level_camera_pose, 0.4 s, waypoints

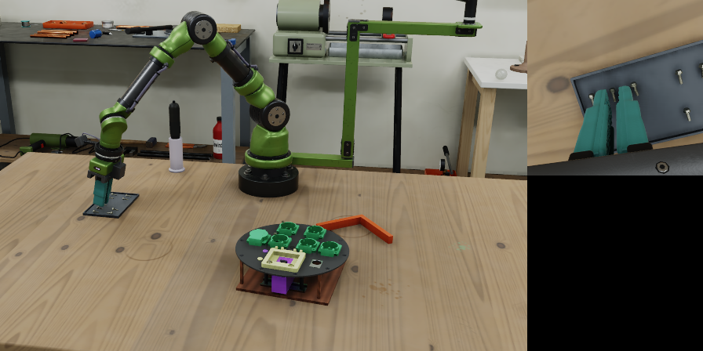R -414 675 1571, -23 97 7, 29 0 96, 10. Camera 1466, 0 36 93, 100 -1 0
R397669643477597507529500596010

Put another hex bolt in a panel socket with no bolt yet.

R392670644477597507527500596010
